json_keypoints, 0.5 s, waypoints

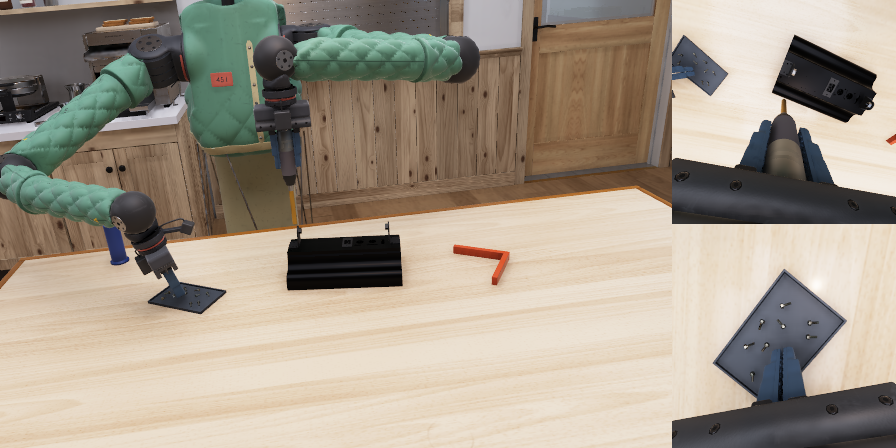R 773 -156 30, -9 24 -97, 94 35 0, 2. L 762 119 295, 0 0 -100, 1 100 0, 31. Base. Camera 1909 113 635, -92 8 -39, 12 99 -8
{"right": {"points": [784.0, -185.0, 145.9, 762.9, -159.6, 30.0, 783.3, -152.0, 30.0]}, "left": {"points": [762.4, 118.6, 414.9, 762.5, 144.2, 295.0, 762.1, 93.4, 294.9]}, "base": [0.0, 0.0, 0.000]}

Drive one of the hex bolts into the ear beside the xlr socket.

{"right": {"points": [784.3, -184.6, 155.6, 763.5, -159.0, 39.7, 782.7, -151.9, 39.6]}, "left": {"points": [761.9, 118.9, 415.9, 762.2, 139.6, 295.9, 761.8, 98.7, 295.9]}}
